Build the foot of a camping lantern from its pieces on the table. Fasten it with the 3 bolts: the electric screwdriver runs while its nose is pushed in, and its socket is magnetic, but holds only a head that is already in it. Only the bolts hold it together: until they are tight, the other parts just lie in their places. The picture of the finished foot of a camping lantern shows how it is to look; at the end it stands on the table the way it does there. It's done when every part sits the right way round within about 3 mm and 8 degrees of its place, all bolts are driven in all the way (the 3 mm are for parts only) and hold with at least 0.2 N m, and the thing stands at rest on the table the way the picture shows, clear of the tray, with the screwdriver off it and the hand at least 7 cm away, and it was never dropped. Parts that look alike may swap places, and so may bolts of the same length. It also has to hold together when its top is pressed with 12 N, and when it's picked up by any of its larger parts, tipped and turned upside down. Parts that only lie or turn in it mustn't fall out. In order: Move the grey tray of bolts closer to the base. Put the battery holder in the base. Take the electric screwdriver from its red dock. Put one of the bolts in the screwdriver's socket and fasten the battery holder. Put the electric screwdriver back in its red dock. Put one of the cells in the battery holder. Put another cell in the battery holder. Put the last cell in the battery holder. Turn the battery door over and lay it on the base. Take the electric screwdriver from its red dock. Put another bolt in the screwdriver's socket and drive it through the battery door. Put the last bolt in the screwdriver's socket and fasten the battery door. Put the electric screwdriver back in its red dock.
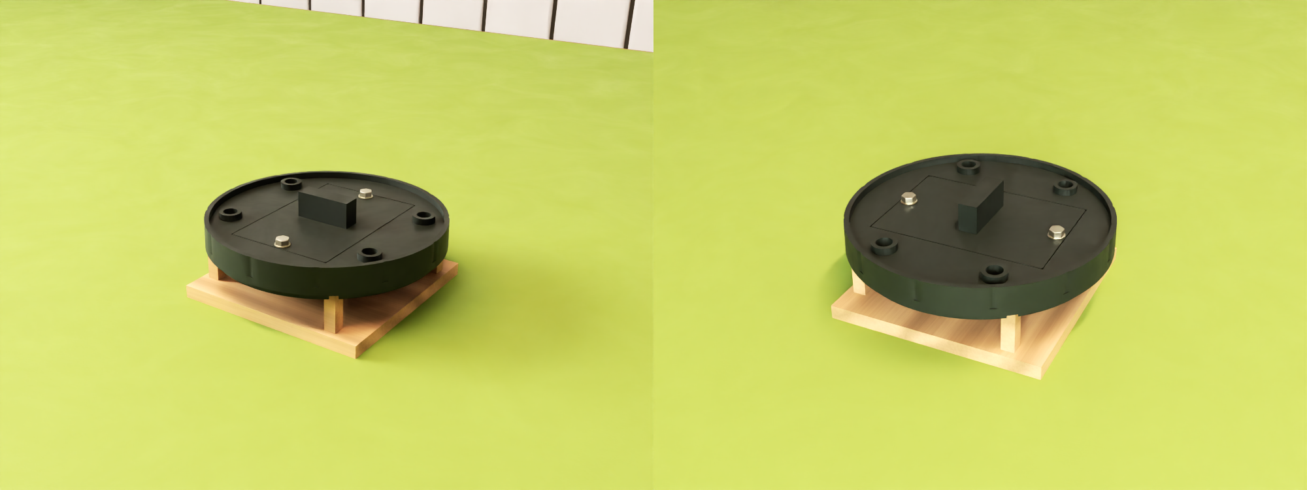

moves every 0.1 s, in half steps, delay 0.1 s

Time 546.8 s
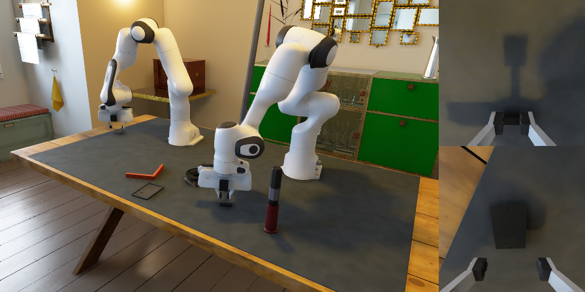C521 R348647711500600500600500500064e406505680 L509653513500600500599500488020e576513536

L506508465
L502508485
L501506494
L499504498
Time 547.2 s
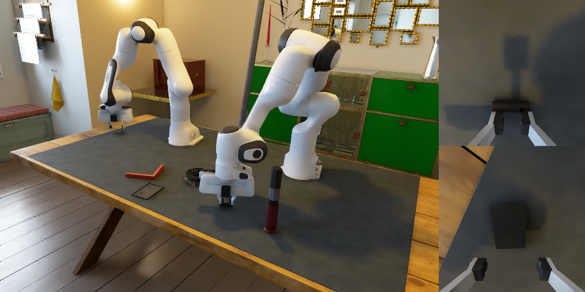C521 R348647711500600500600500500064e406505680 L510654508500600500599500488020e577515534

L500506500
hold
hold
hold
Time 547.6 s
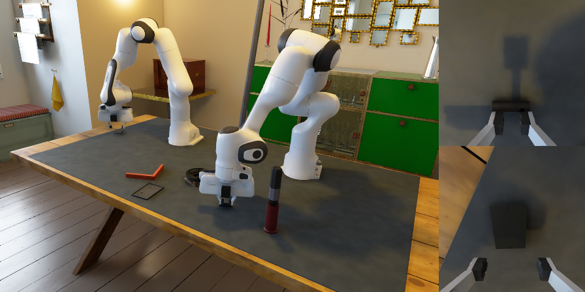C521 R348647711500600500600500500064e406505680 L510654508500600500599500488020e577515534

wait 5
L500506504
L499506510
L500506514
L501506516
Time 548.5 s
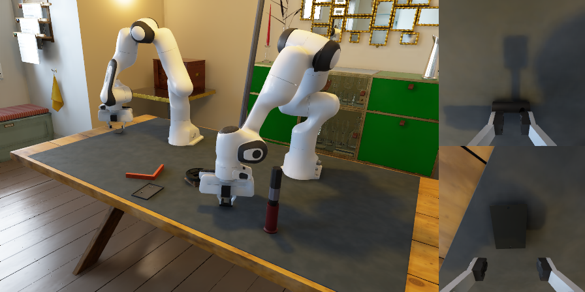C521 R348647711500600500600500500064e406505680 L511654509500600500599500488020e576515534

L502506515
L502506515
L502506515
L502506515
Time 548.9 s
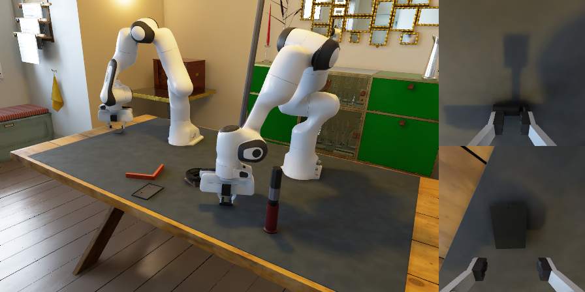C521 R348647711500600500600500500064e406505680 L511654512500600500599500488020e576514535

L501506513
L502506515
L501504513
L499502510
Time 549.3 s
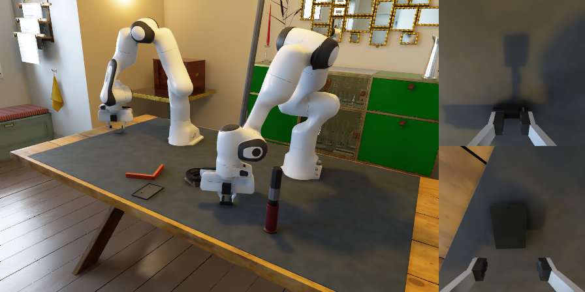C521 R348647711500600500600500500064e406505680 L511654514500600500599500488020e576513536

L498496508500500500505
L497490514
L495488529501500502514
L490494556
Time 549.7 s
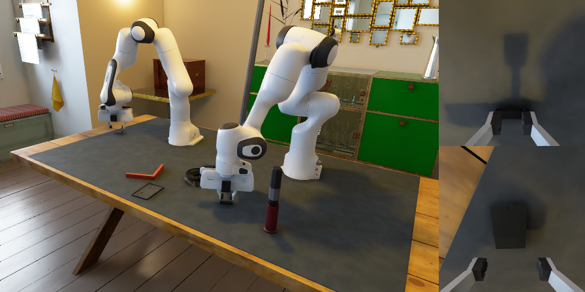C521 R348647711500600500600500500064e406505680 L510653517500600500599500488034e575512538

L486500572500500500509
L486502572
L490502556500500500503
L493500538
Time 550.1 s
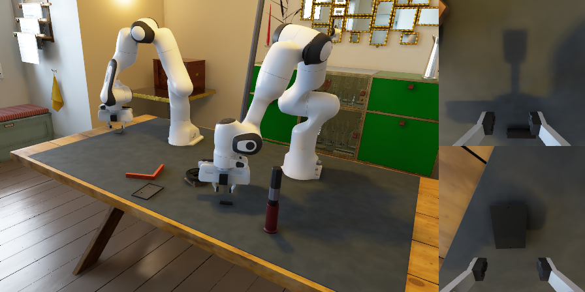C521 R348647711500600500600500500064e406505680 L508653531499600500599501489046e571510543

L497500521
hold
L499500503
hold
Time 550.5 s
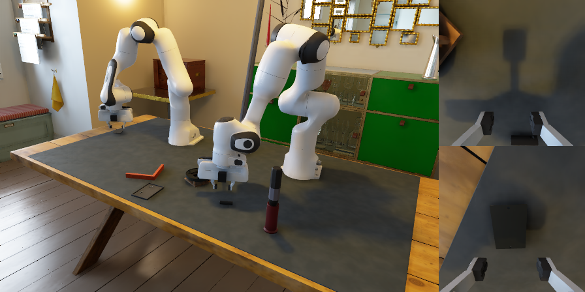C521 R348647711500600500600500500064e406505680 L507653534499600500599501488046e571510544

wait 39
L499500498500500500503
L503500489
L507498474502500499512
L509500447504500500500
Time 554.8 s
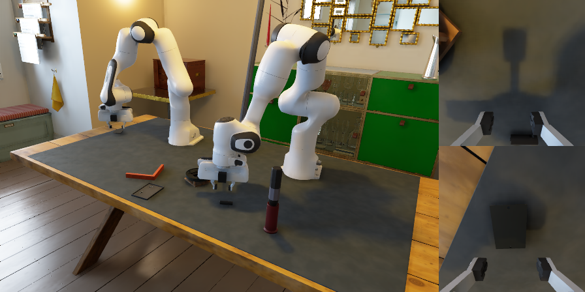C521 R348647711500600500600500500064e406505680 L508653530500600501599500488058e572510543

L509500424506500498506
L512500417506500498500
L511498427504500500500
L509506450
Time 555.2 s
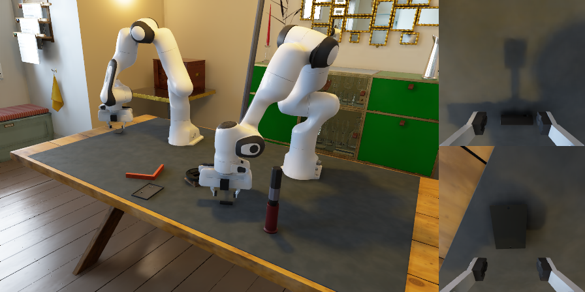C521 R348647711500600500600500500064e406505680 L510653514501600505599500488064e577513536

L504514476
L501514494
L499508498501500502500
hold
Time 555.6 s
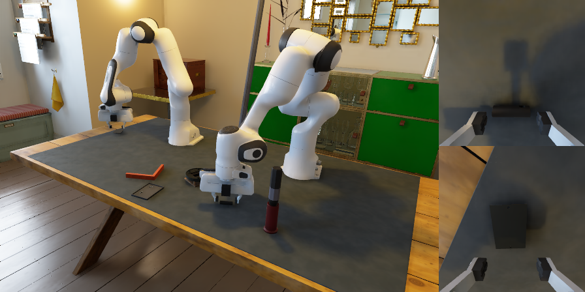C521 R348647711500600500600500500064e406505680 L511655513500600505599500488064e578515533

hold
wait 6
L501502502
hold
hold
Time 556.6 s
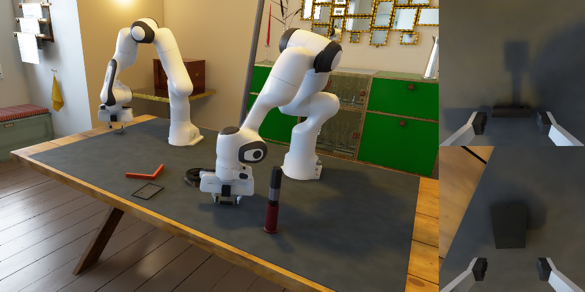C521 R348647711500600500600500500064e406505680 L511655513500600505599501488064e578515533

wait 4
L500500500500500500492
hold
hold
L500500500500500500492
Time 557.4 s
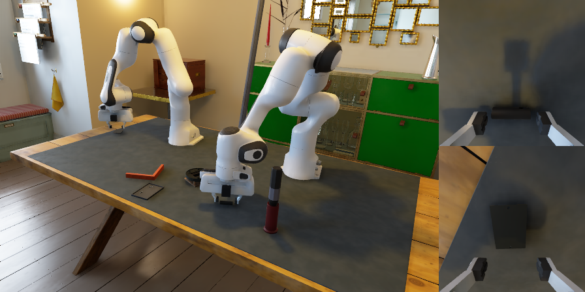C521 R348647711500600500600500500064e406505680 L511655513500600505599501488056e578515533

hold
L500500500500500500492
hold
L500500500500500500492
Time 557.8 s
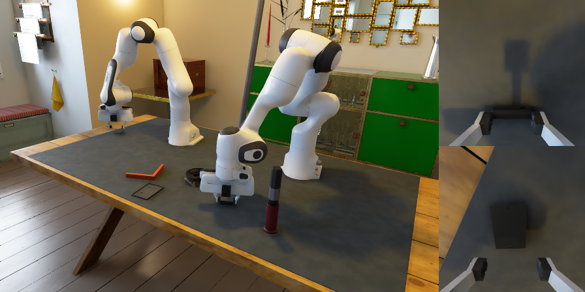C521 R348647711500600500600500500064e406505680 L511655513500600505599501488048e578515533

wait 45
L500494500
L498480501
L495460503499498498500
L490436511499494498500
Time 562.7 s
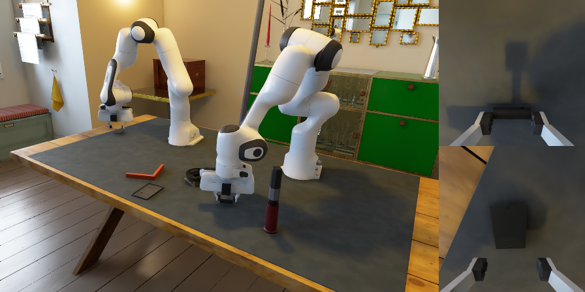C521 R348647711500600500600500500064e406505680 L510650513500600505599500489048e579513536

L481426526500488500500
L468446554500476500500
L456474580499468498500
L447490592496464498500
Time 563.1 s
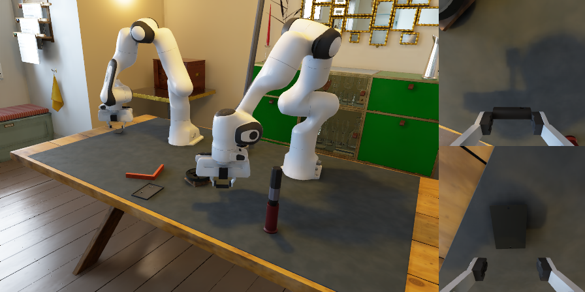C521 R348647711500600500600500499064e406505680 L504640523500600504600500505048e578505547

L445496593497464499500
L445500593497464499500
L445500593497464499500
L444500592498462501500
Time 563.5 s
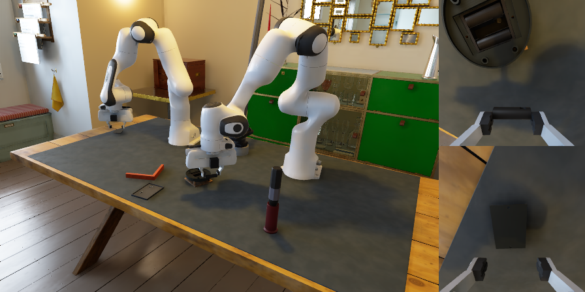C521 R348647711500600500600500500064e406505680 L491640546500600502593499536048e570505554

L448502587498464501500
L453504579498468501500
L462506564498474501500
L477514535498486501500
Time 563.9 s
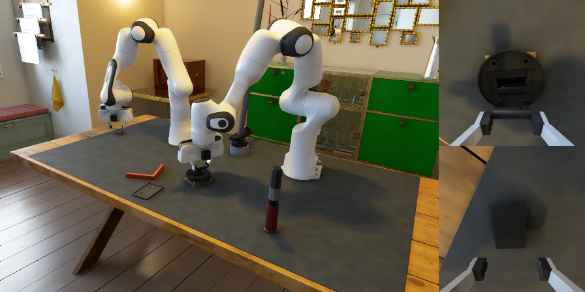C521 R348647711500600500600500500064e406505680 L482640560499600501584500555048e562507558

L492518514500496500500
L499512503
hold
hold
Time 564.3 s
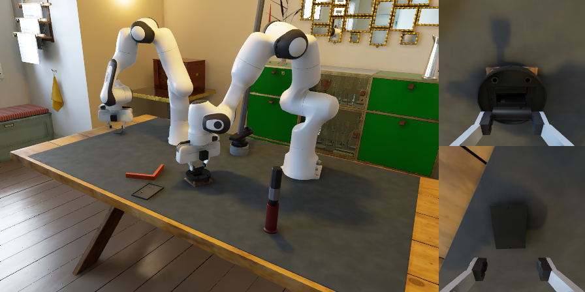C521 R348647711500600500600500500064e406505680 L481643562500600501583500556048e560508557

L500500500500498500500
hold
hold
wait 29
L500504500498500504500
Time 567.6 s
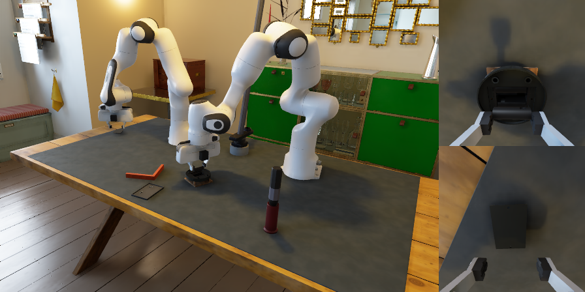C521 R348647711500600500600500500064e406505680 L481643562500600501582500557048e560508557

L499508498494500509500
L500512500492500510500
L500514500491500513500
L501514502491500513500
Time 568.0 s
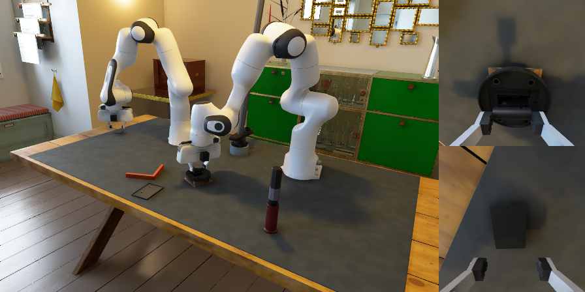C521 R348647711500600500600500500064e406505680 L481645561491599495582510557048e558508559

L499512503494500509500
L498510501
L500510500
L500506500502500499500
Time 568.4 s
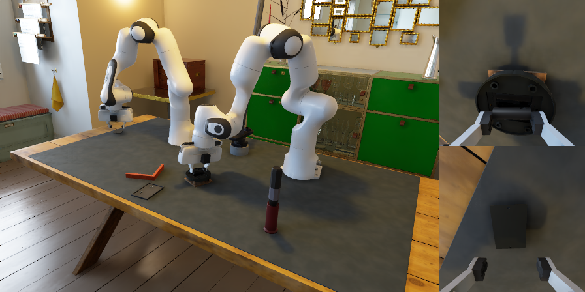C521 R348647711500600500600500500064e406505680 L481647562489599493581514557048e555510560

L501502502502500496500
L501500502504500495500
L503502501505500492500
L501504502506500491500
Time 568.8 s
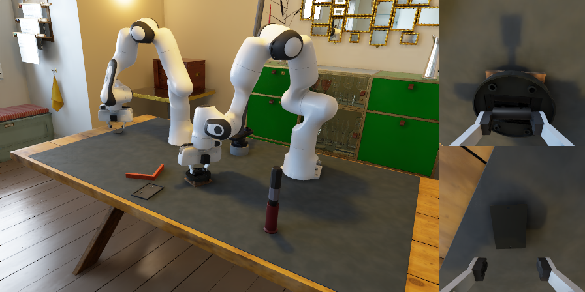C521 R348647711500600500600500500064e406505680 L481648562492600495582509557048e556510559

L501506502506498491500
L501508502506498491500
L501508502505500492500
L500506500
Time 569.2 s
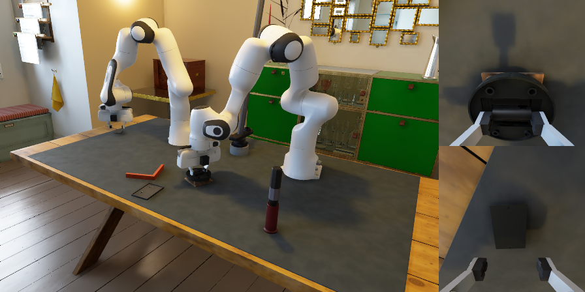C521 R348647711500600500600500500064e406505680 L482649562499600500582501557048e555512556

L500508500502500499500
L500508500502500499500
L500506500
hold
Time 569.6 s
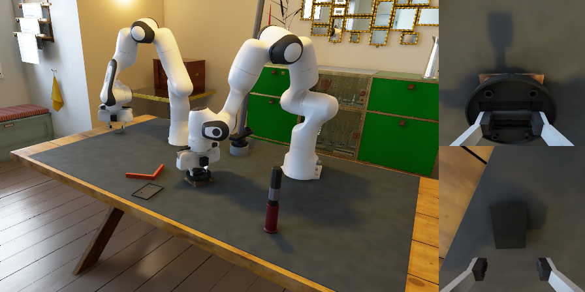C521 R348647711500600500600500500064e406505680 L482650562500600501582500557048e555512555

hold
hold
hold
hold
hold
L500504500
L500500500
L500498500
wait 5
L500500500500500500514
L500500500500500500503
hold
L500494500
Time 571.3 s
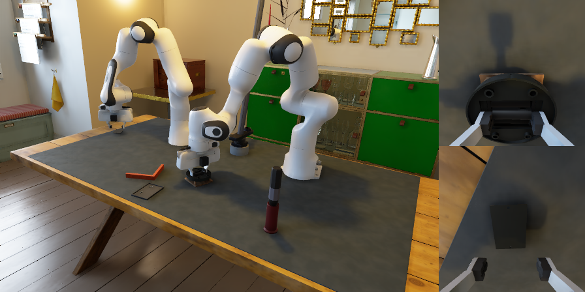C521 R348647711500600500600500500064e406505680 L482650562499600501582500557050e555512555

L500484500
L500470500
L502460499
L500462500
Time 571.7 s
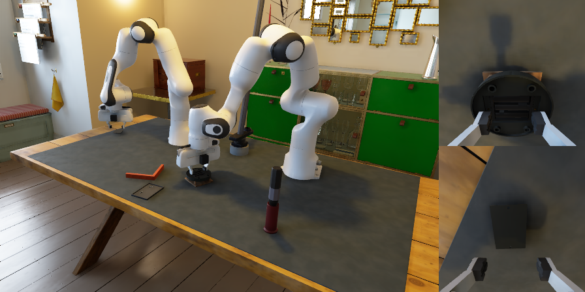C521 R348647711500600500600500500064e406505680 L482645562499600500582500557051e559509557

L500474500
L500486500
hold
hold
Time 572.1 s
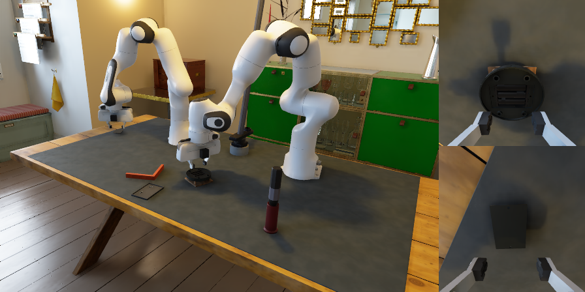C521 R348647711500600500600500500064e406505680 L482640562499600500582500557051e561507559

hold
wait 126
R499500503
R499506513500498500500
R499514524
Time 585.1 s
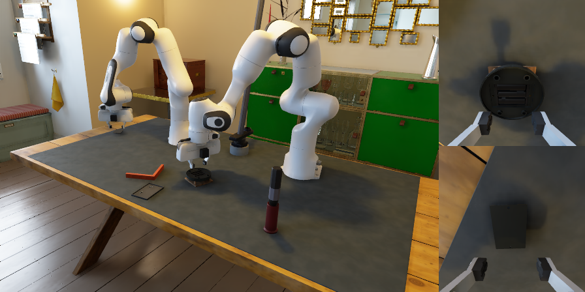C521 R348647712500600500600500500064e405505681 L482640562499600500582500557051e561507559

R498528534500496500500
R497538537500496500500
R499536524
R501526509e475520502
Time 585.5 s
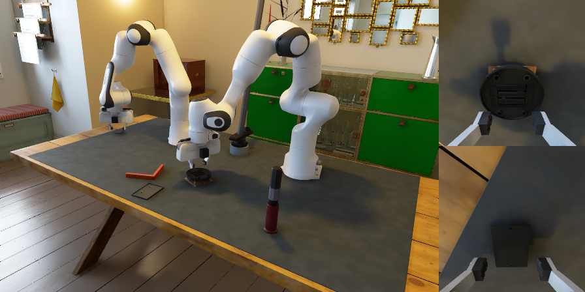C521 R348655718501600500600499502064e398510684 L482640562499600500582500557051e561507559

R500516500
R500510500
hold
hold
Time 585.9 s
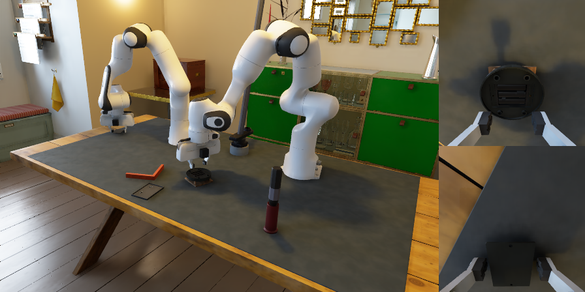C521 R348657719500600500600500502064e396512683 L482640562499600500582500557051e561507559

R500500500500498500460
R500500500500498500460
R500500500500500500460
R500500500500500500460
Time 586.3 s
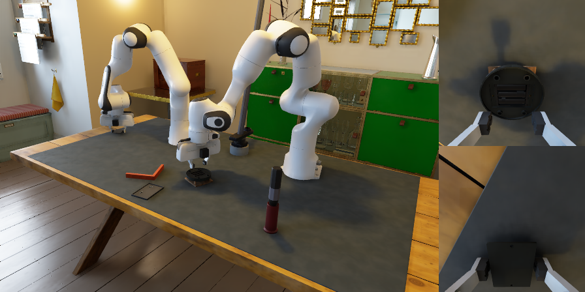C521 R348657719500600500600500503049e396512683 L482640562499600501582500557051e561507559

R500500500500500500490
R500500500500500500490
R500500500500500500490
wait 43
R500498500 L500498500500500500503
R500486500 L501490494500490500500
R500468500 L505476485500476500492
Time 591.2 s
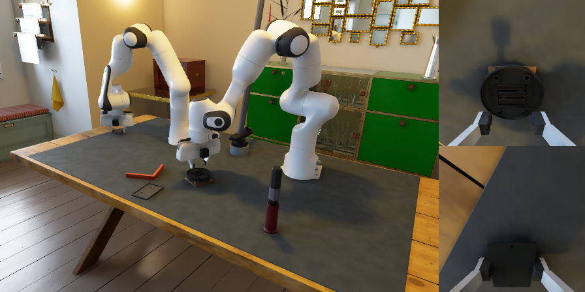C521 R348655719500600500600500503048e397511683 L482639561499600501579500562054e562506559

R499438491500502500500 L506458472501454502492
R499416479500504500500 L507444462502434503500
R500420448500510500500 L508438457508426505494
R505444419502516499500 L511440458514428510500
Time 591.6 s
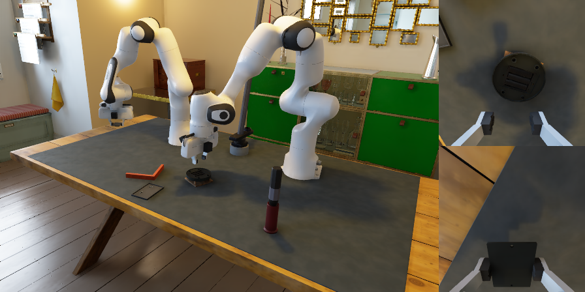C521 R348641714500600499600500499048e411502682 L483629555496600503548499588045e570500566

R507468399502518499500 L510448463520436516500
R511480397500518500500 L504454469524446523500
R513486397499518498500 L503462475528458525494
R515486401497520499500 L503468479530464529500
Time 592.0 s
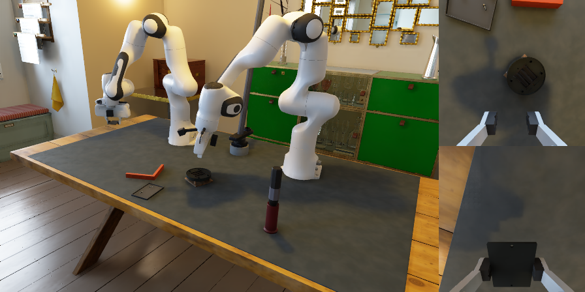C521 R350635690500600501599500483048e422497681 L485618547475595517508485599031e577496575

R520486400497520499500 L504474483533470529500
R523484398498522501500 L503476486535474530500
R524486395499522498500 L503478489538476530496
R527488396499522498500 L501476490539480532500
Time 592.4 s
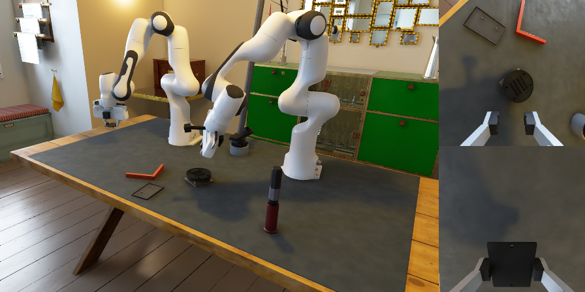C521 R354633671500600501595500469048e428495682 L486614545453583531496463593027e580495578

R529486396499522498500 L499478491540484534500
R531482395496522498500 L500480488540486534500
R535482398496522498500 L500482488542488533500
R539484400498522497500 L501484490543490534500
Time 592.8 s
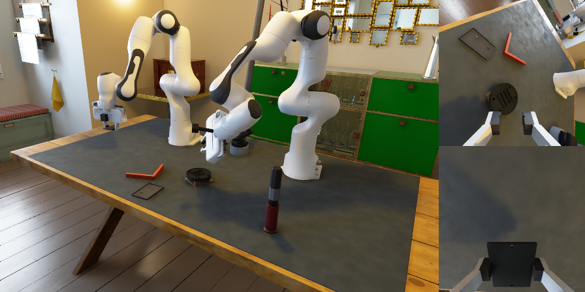C521 R361630649501600500588499453048e432495682 L486610543432558545499438578027e581496574

R544484401497524495500 L502484492541492535496
R549482401496524493500 L503484493541494535500e506516427
R554480402496524493500 L500482496541496535500
R557482403495522492500 L493484497541498535500
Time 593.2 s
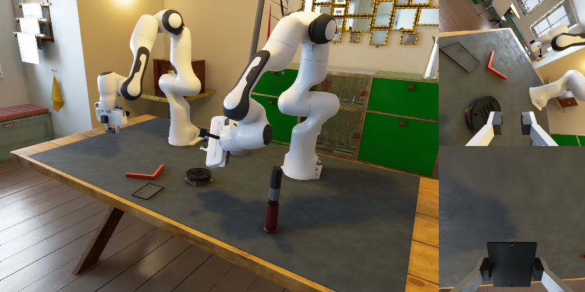C521 R371626629505600498578495438048e435494680 L486606541419524553515420558023e582499560

R560484408494524490500 L482488509535500530500
R565484412495524489500 L468496520523500518500
R566482414494524487500 L460498527513500509500
R565482412492522484500 L468498525507500503500
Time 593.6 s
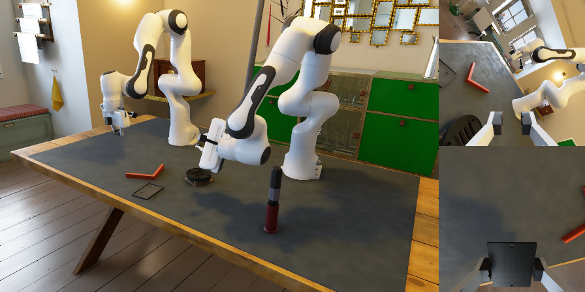C521 R387623608512599493563486424048e438494677 L479605545417501555527414543023e581504548

R569482414493522481500 L481500514
R573482414492524479500
R577480416491524478500
R578480420491522475500 L501500502
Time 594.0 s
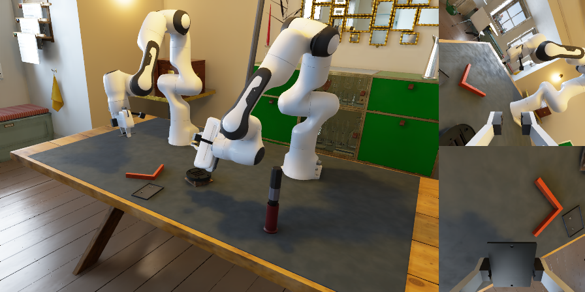C521 R402619590524596484546474415048e439494673 L477604546417500555527414542023e580505547

R580480424489522471500
R586482427489522467500
R591482431488522465500
R592482433487520461500
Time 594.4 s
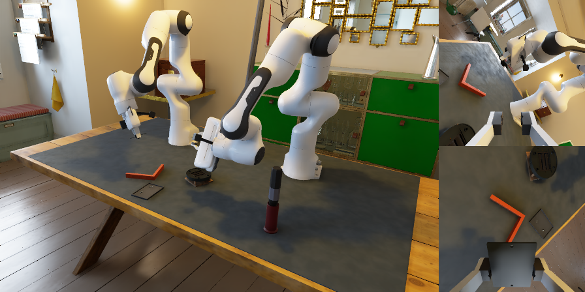C521 R421615576542586472524460412048e441495669 L477604546416500555527414542023e580505548

R593482434487518456500
R593480437486518455500
R593478441485516453500
R588478445485514450500
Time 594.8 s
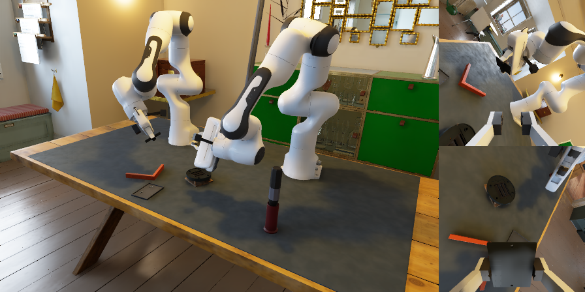C521 R441611563563566459499448415048e442496664 L477604546417501555527414542023e580505548

R587482450484512449500
R586482453483512447500
R582482458483510447500
R578484463483506447500
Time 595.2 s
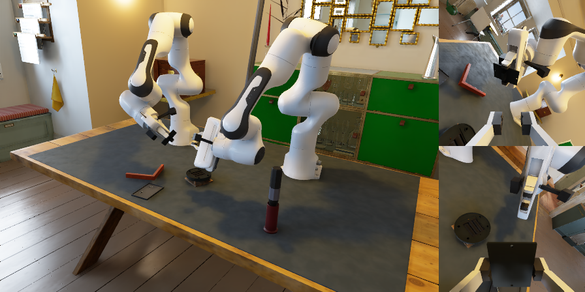C521 R457608555577539450475445420048e443499656 L477604546417501555527414542023e580505548

R567486467484504451500
R554488473485504457500e502522451
R543490478488504465500
R536492482489502471500
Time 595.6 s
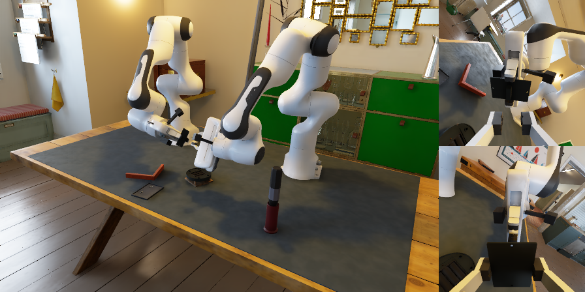C521 R471605550584507445456449426048e443503647 L477604546417501555527414542023e580505548

R523494488492502479500
R508498495
hold
hold
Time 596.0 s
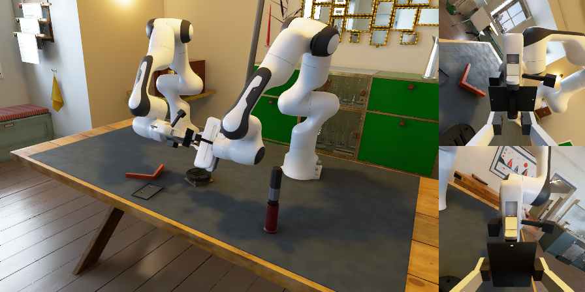C521 R473604548583500445452450428048e443505643 L477604546416501555527414542023e580505548

hold
R500500500
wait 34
L492498503500502500500
L484498508501502502500
L480498510501502502500
